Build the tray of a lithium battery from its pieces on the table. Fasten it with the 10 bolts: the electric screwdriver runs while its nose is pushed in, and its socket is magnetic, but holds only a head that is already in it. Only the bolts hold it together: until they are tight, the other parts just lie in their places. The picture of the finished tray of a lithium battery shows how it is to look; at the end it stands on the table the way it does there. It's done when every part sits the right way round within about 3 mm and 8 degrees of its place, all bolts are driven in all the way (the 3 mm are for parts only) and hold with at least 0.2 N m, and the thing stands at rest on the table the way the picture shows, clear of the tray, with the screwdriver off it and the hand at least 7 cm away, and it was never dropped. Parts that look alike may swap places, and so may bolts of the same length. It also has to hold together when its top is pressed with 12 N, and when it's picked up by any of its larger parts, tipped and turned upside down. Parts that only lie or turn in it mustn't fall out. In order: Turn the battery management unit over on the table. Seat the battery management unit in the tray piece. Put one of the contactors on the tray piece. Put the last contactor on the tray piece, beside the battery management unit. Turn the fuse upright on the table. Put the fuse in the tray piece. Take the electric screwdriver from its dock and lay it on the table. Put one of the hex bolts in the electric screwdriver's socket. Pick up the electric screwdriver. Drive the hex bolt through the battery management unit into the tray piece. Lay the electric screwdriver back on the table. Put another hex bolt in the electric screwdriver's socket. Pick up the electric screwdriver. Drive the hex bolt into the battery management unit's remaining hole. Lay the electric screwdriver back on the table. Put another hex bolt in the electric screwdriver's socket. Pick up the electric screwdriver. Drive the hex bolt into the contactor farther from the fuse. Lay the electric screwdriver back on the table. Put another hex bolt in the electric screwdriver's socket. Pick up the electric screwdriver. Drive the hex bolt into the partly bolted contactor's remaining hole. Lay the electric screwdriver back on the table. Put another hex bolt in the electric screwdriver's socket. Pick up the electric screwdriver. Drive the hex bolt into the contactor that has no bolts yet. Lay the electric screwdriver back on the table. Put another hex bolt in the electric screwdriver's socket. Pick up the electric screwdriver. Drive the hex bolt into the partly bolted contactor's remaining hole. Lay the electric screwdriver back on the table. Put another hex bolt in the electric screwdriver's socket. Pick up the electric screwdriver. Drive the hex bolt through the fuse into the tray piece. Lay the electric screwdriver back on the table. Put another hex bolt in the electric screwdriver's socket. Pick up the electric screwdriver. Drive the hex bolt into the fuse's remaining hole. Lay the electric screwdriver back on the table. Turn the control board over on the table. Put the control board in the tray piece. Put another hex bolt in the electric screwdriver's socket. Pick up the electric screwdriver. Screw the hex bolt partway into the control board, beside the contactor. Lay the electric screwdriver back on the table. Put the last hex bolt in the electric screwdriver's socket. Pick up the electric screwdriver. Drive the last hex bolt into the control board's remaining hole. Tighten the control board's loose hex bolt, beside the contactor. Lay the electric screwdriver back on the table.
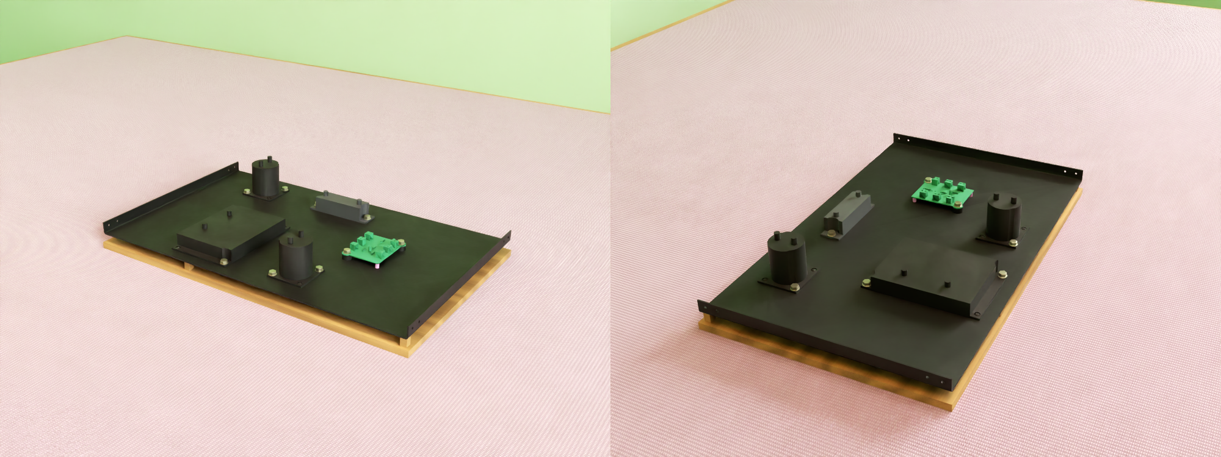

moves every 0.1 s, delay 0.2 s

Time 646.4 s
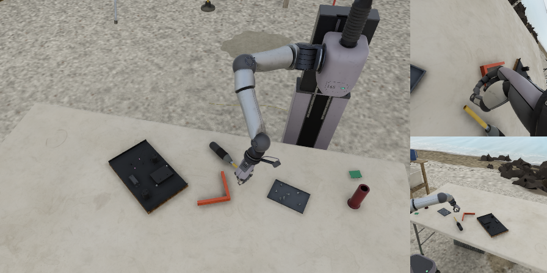C549 R538768423515596522423526442000t515534590i516545591m505537557r492535551e537683491

hold
R501499500
hold
hold
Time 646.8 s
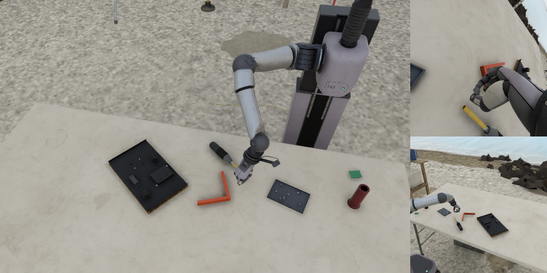C549 R538768423515596522424526441000t515534590i516545591m505537557r492535551e537683492

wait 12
R502500501
R503501503499500502500
R505504505497500504500
R507506508495500506500
R509508510494500508500e496505507
R510510511493500509500
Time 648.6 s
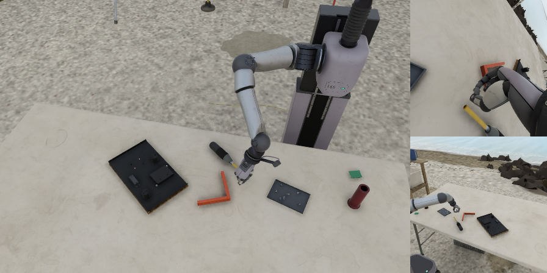C549 R539769424512597520423522440000t515534590i516545591m505537557r492535551e536683492

R511511512492500510500
R510512512492500509500
R508512511493500508500
R506511508495500506500
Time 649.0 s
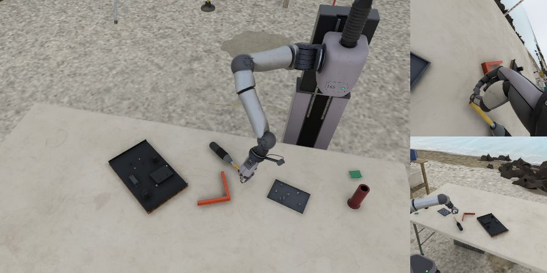C549 R541773428502599512421509439000t515534590i516545591m505537557r492535551e535685494

R504509506t499501500
R502506503
R501504503
R500502502
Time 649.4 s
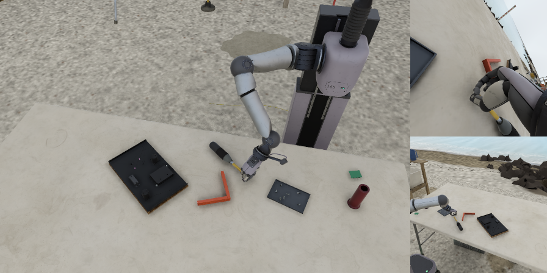C549 R543777430495600506421500439000t515534590i516545591m505537557r492535551e535687493

hold
hold
hold
hold
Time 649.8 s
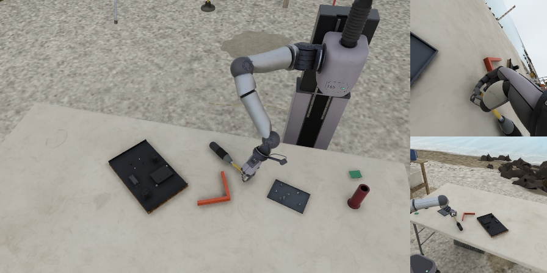C549 R543778431495600506421500439000t515534590i516545591m505537557r492535551e535687494

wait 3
Rt501501499
R500499501
hold
R499500502
R499499502
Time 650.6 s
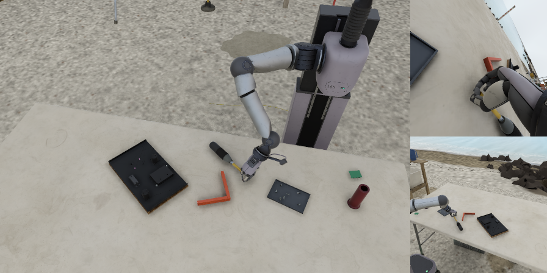C549 R542778431495600506421500439000t515534590i516545591m505537557r492535551e535687494

hold
R500498502
R500499503
hold
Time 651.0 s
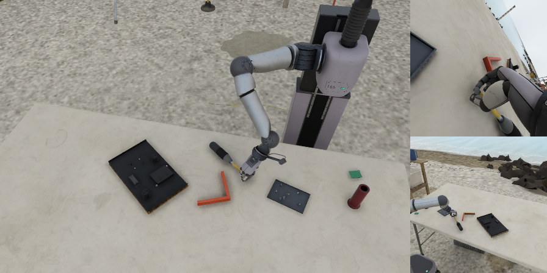C549 R542778431495600506421500439000t516534590i516545591m505537557r492535551e535687494

R499499502
R499500502
hold
R500501501
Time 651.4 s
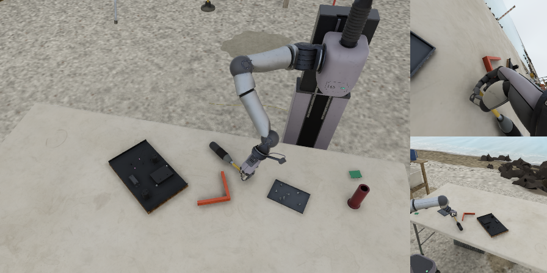C549 R542778432495600506421500439000t516534590i516546591m505537557r492535551e534687495

R500501501
R500501501
hold
R500501501
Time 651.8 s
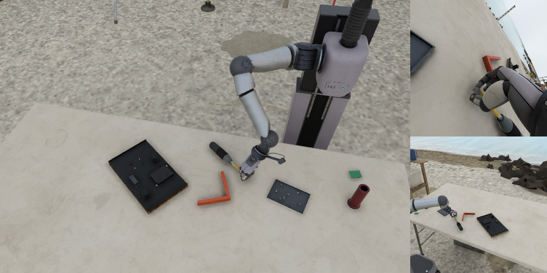C549 R541778432495600507421500439000t516534590i516546591m505537557r492535551e534687495

hold
R500500501498500498500t499501500
R500499501494500495500
R500499502490500492500
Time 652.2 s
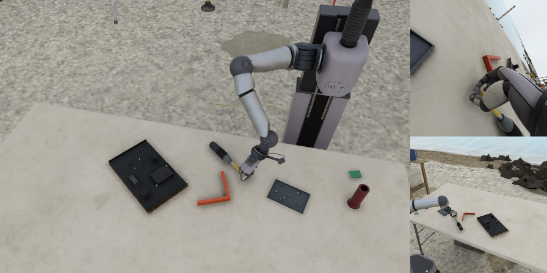C549 R541779432495600506421500439000t516534590i516546591m505537557r492535551e534687496

R500499502488500491500
R500499502491500490500
R500499502498500490500
R501499502504500489500t499501499
